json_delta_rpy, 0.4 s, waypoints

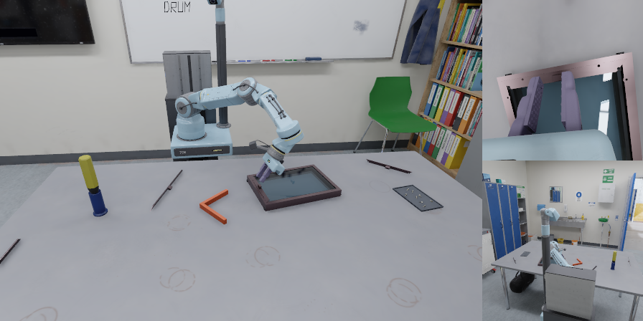R 640 275 841, 10 -56 -82, -98 -17 0, 24. Base. Camera 1561 88 1414, -87 11 -48, 12 99 0

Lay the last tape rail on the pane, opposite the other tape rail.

{"base": {"forward": 1.2, "left": 16.4, "turn_left": 0.0}}
